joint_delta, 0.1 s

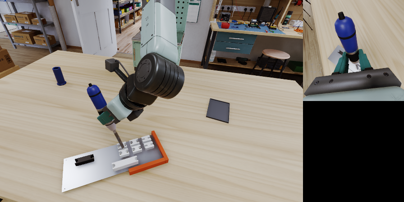R joints -12 69 2 53 -39 83 -50, 597 -29 933, -16 -66 -74, -97 23 0, 32. Camera 897 161 1247, -77 -16 -61, -23 97 3

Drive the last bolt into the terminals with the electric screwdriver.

R493505481502446466448468
